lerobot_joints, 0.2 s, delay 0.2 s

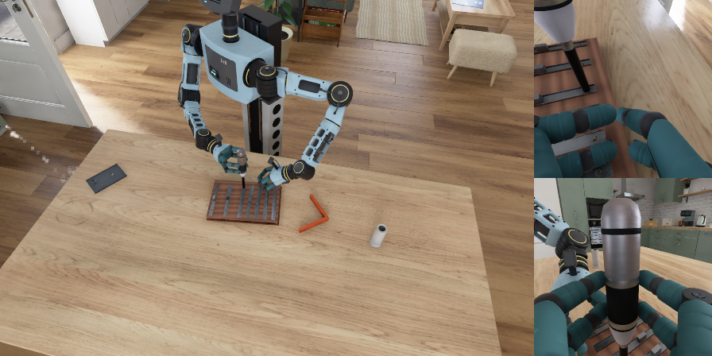R joints 26 -8 -67 79 100 -27 13, 304 327 166, -8 100 1, 100 8 0, 26, tips 18 -22 130, 19 20 130, -19 20 131, -19 -21 131. L joints 85 124 -129 114 144 -54 -28, 234 358 55, 34 -74 -57, -91 -42 0, 0, tips 1 -1 133, 19 -13 105, -19 -13 106, -19 13 106. Torso joints 664. Base. Camera 844 1044 1166, -44 -46 -77, -72 69 -1
{"right_j1.pos": 26.2, "right_j2.pos": -7.7, "right_j3.pos": -66.9, "right_j4.pos": 79.2, "right_j5.pos": 99.6, "right_j6.pos": -27.3, "right_j7.pos": 13.2, "right_grip.pos": 23, "right_thumb_x.pos": 18.2, "right_thumb_y.pos": -21.6, "right_thumb_z.pos": 130.2, "right_index_x.pos": 18.6, "right_index_y.pos": 20.3, "right_index_z.pos": 130.5, "right_middle_x.pos": -18.6, "right_middle_y.pos": 20.4, "right_middle_z.pos": 130.7, "right_ring_x.pos": -18.6, "right_ring_y.pos": -21.4, "right_ring_z.pos": 130.6, "left_j1.pos": 84.9, "left_j2.pos": 123.5, "left_j3.pos": -129.4, "left_j4.pos": 113.6, "left_j5.pos": 144.3, "left_j6.pos": -53.7, "left_j7.pos": -28.2, "left_grip.pos": 0, "left_thumb_x.pos": 0.9, "left_thumb_y.pos": -0.6, "left_thumb_z.pos": 132.6, "left_index_x.pos": 18.6, "left_index_y.pos": -12.8, "left_index_z.pos": 105.3, "left_middle_x.pos": -18.6, "left_middle_y.pos": -12.6, "left_middle_z.pos": 105.8, "left_ring_x.pos": -18.6, "left_ring_y.pos": 12.7, "left_ring_z.pos": 105.8, "t1.pos": 664.1, "forward.pos": 0.0, "left.pos": 0.0, "turn_left.pos": 0.0}

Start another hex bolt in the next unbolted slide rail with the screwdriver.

{"right_j1.pos": 26.2, "right_j2.pos": -7.7, "right_j3.pos": -67.0, "right_j4.pos": 79.0, "right_j5.pos": 99.5, "right_j6.pos": -27.3, "right_j7.pos": 13.2, "right_grip.pos": 10, "right_thumb_x.pos": 17.9, "right_thumb_y.pos": -1.5, "right_thumb_z.pos": 123.1, "right_index_x.pos": 19.6, "right_index_y.pos": -10.6, "right_index_z.pos": 114.5, "right_middle_x.pos": -17.6, "right_middle_y.pos": -12.5, "right_middle_z.pos": 113.7, "right_ring_x.pos": -17.6, "right_ring_y.pos": 11.6, "right_ring_z.pos": 114.6, "left_j1.pos": 84.9, "left_j2.pos": 123.5, "left_j3.pos": -129.4, "left_j4.pos": 113.6, "left_j5.pos": 144.3, "left_j6.pos": -53.7, "left_j7.pos": -28.2, "left_grip.pos": 0, "left_thumb_x.pos": 0.9, "left_thumb_y.pos": -0.7, "left_thumb_z.pos": 132.7, "left_index_x.pos": 18.6, "left_index_y.pos": -12.9, "left_index_z.pos": 105.2, "left_middle_x.pos": -18.6, "left_middle_y.pos": -12.7, "left_middle_z.pos": 105.8, "left_ring_x.pos": -18.6, "left_ring_y.pos": 12.9, "left_ring_z.pos": 105.9, "t1.pos": 663.9, "forward.pos": -0.2, "left.pos": 0.2, "turn_left.pos": 0.0}
